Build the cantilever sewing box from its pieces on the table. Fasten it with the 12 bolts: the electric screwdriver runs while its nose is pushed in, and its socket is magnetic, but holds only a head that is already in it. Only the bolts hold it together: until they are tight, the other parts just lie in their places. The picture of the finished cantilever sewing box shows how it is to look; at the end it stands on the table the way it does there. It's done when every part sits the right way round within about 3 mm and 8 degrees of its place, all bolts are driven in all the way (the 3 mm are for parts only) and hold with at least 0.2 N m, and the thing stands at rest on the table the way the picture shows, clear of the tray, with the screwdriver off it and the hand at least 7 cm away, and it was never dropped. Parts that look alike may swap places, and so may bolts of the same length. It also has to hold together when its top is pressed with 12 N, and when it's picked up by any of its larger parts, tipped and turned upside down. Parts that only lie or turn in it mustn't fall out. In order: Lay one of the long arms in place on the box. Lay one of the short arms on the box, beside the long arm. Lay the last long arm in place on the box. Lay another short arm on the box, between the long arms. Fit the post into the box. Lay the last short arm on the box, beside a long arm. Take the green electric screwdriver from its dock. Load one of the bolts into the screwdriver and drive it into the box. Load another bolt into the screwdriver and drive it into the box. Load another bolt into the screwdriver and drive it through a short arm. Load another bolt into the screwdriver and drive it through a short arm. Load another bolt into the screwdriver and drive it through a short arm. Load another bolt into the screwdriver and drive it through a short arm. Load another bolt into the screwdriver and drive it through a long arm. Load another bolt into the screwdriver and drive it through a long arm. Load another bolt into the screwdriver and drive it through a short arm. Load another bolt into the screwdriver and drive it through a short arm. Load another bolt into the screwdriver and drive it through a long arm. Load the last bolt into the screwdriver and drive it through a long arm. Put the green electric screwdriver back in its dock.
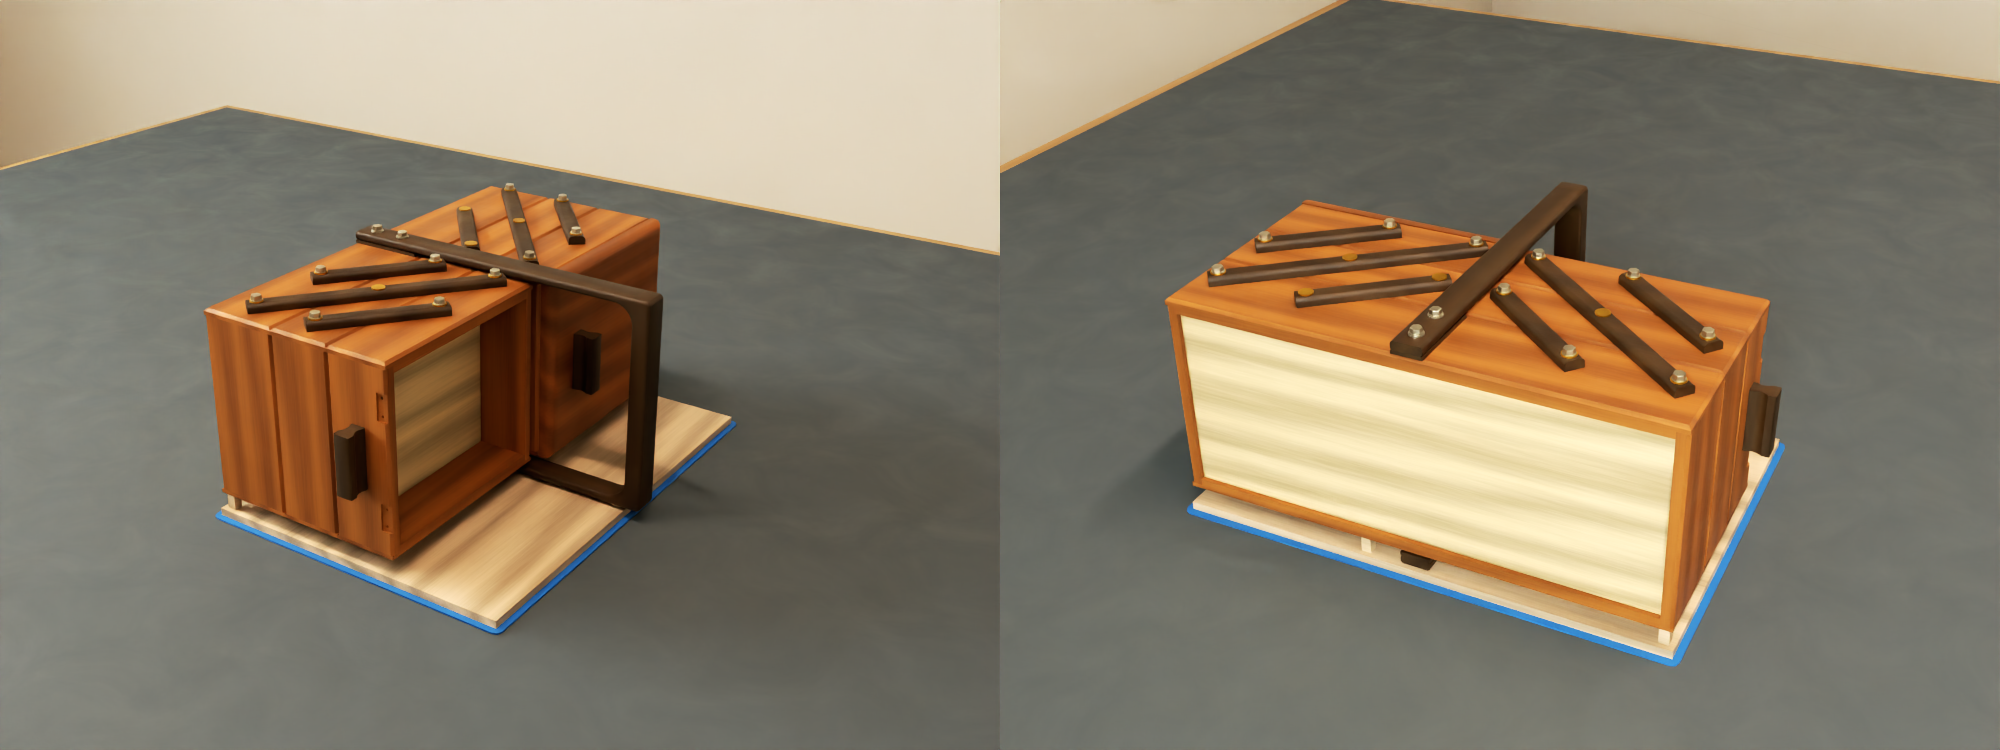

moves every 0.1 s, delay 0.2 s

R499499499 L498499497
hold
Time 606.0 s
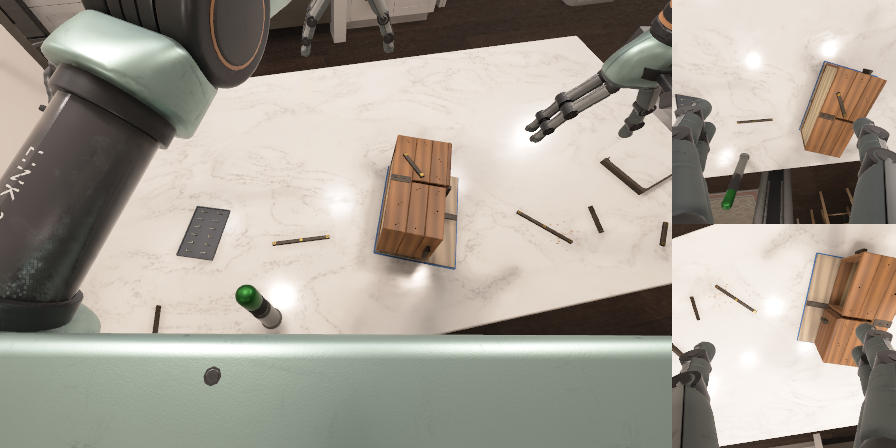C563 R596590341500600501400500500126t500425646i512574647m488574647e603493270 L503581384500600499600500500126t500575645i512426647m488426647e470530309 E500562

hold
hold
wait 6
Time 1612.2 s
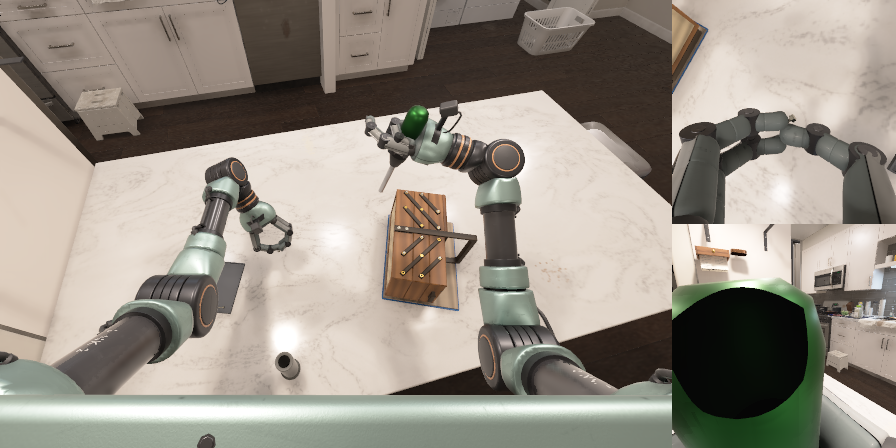C557 R511586362405485528528497596000t500506636i512469559m488469561e567625271 L460674344545583466413532463000t500505628i512495629m488495629e437614288 E500556

Ri497542462m503542460 L530484503481480497500t500499499i500501500m500502500
Ri497542462m503542460 L531484503481480497500t500498499i500502500
Ri497542462m503542460 L530484503481479497500i500501500
Ri497542462m503542460 L528485501481480497500
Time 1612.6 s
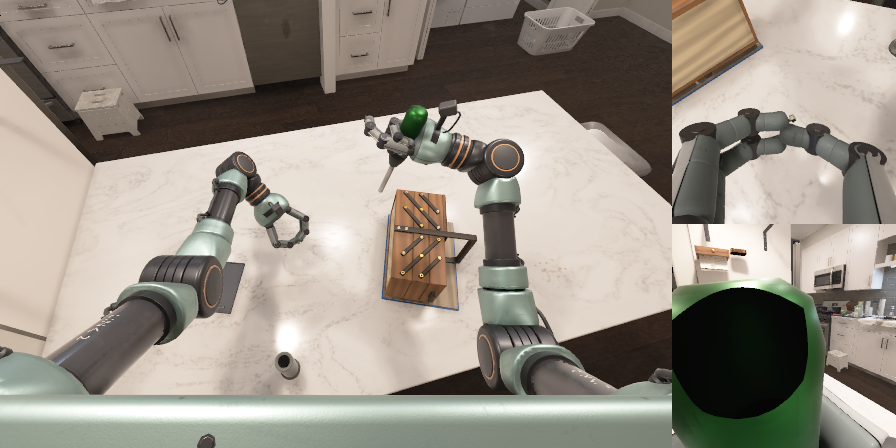C557 R511586362405485528528497596000t500506636i512469559m488469561e567625271 L476666346561568460433518428000t500505628i512495629m488495629e439609294 E500556

R500498498i497542462m503542460 L529485502479481496500i500501499
Ri497542462m503542460 L529486504479482496500t500498499i500502499m500502499
Ri497542462m503542460 L529485506479481497500t500497499
Ri497542462m503542460 L529485506479482497500t500497498i500503499m500503498
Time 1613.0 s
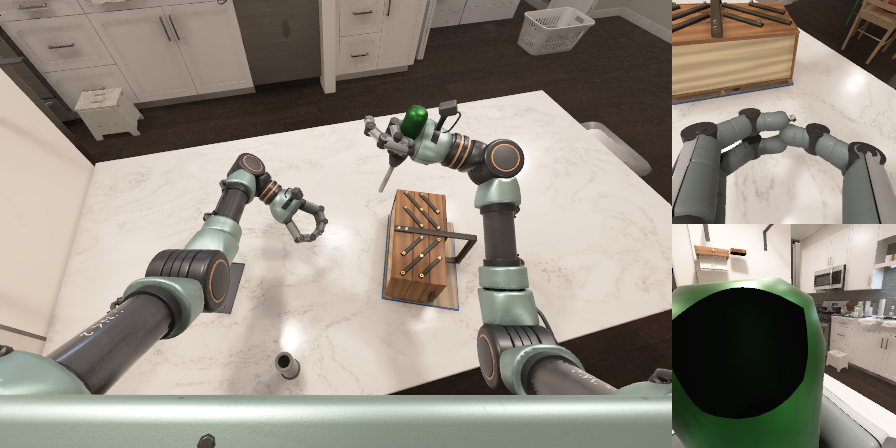C557 R511586362405485528528497596000t500506636i512469559m488469561e567625271 L490659349576553462458495409000t500505628i512495630m488496630e442607295 E500556

Ri497542462m503542460 L529485505479483496500
Ri497542462m503542460 L529485506478483495500t500497498
Ri497542462m503542460 L528487505478484495500m500503499
Ri497542462m503542460 L528487505479484496500
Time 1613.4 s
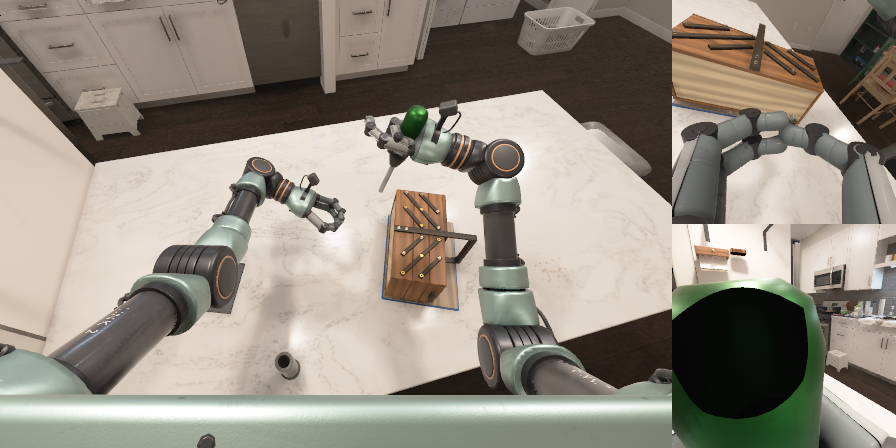C557 R511586362405485528528497596000t500506636i512469559m488469561e567625270 L502653353586540468480470407000t500504628i512496630m488496630e445607295 E500556

Ri497542462m503542460 L524489505481487496500
Ri497542462m503542460 L521490505484489496500
Ri497542462m503542460 L516492504487491497500
Ri497542462m503542460 L512493502489493497500
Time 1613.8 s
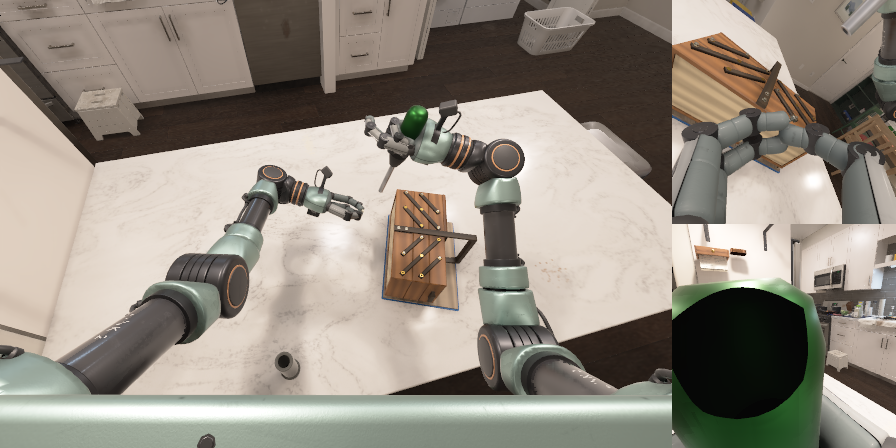C557 R511586362405485528528497596000t500506636i512469559m488469561e567625271 L515647357595523480499439421000t500505628i512496630m488496630e449608293 E500556

Ri497542462m503542460 L506495500494496498500
Ri497542462m503542460
Ri497542462m503542460
Ri497542462m503542460
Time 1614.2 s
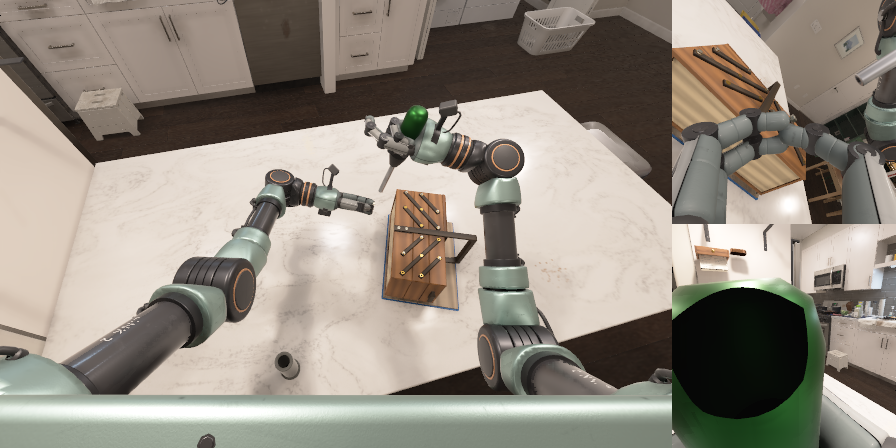C557 R511586362405485528528497596000t500506636i512469559m488469561e567625271 L521644360598517487503427432000t500505628i512496630m488496630e451609292 E500556

Ri497542462m503542460
Ri497542462m503542460
Ri497542462m503542460
Ri497542462m503542460
Ri497542462m503542460
Ri497542462m503542460
Rt500507497i497542462m503542460
Ri497542462m503542460
Ri497542462m503542460
Ri497542462m503542460
Ri497542462m503542460
Rt500508496i497542462m503542460
Ri497542462m503542460
Ri497542462m503542460
Ri497542462m503542460
Ri497542462m503542460
Ri497542462m503542460
Ri497542462m503542460
Ri497542462m503542460
Ri497542462m503542460
Ri497542462m503542460
Ri497542462m503542460
Ri497542462m503542460
Ri497542462m503542460
Ri497542462m503542460
Ri497542462m503542460
Ri497542462m503542460
Ri497542462m503542460
Ri497542462m503542460
Ri497542462m503542460
Rt500508495i497542462m503542460
Ri497542462m503542460
Ri497542462m503542460
R500502500500503499500i497542462m503542460 L499498498
R500508503500507500500i497542462m503542460 L499497498
R501510504500512501500t500507497i497542462m503542460 L499497497
